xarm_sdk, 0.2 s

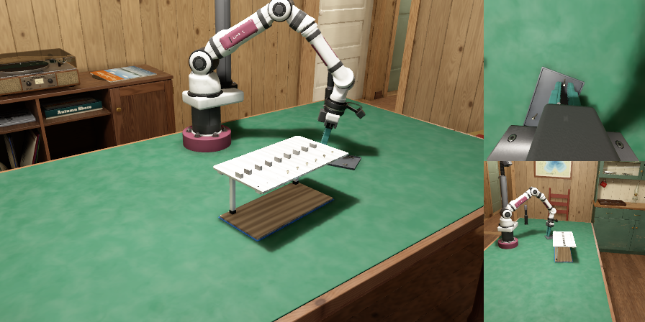R 315 247 22, -15 -14 -98, -69 72 0, 12. Camera 1231 -710 570, -75 52 -41, 57 82 0
arm.set_servo_cartesian([314.7, 247.0, 22.1, 179.8, -11.9, -136.3])
arm.set_gripper_position(130)

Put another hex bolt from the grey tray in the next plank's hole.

arm.set_servo_cartesian([314.0, 246.2, 19.0, 179.8, -11.9, -136.3])
